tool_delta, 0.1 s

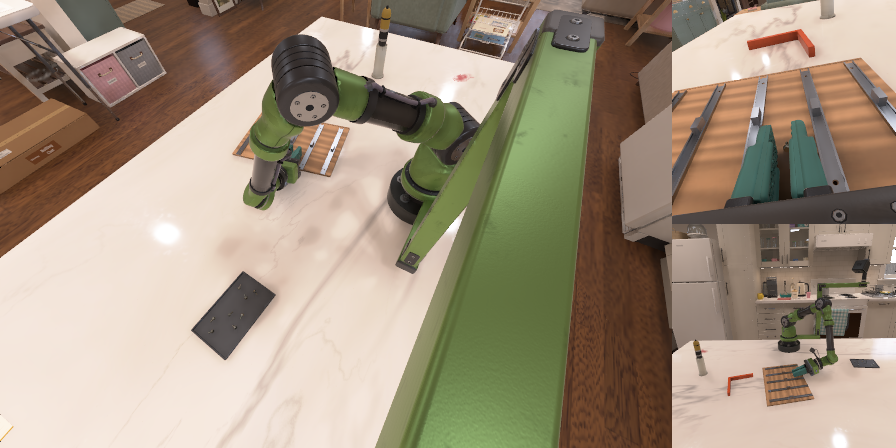R -121 503 535, 25 27 93, 96 0 -26, 15. Camera 530, 0 87 50, 100 0 0

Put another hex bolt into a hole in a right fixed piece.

R500500500500500500493
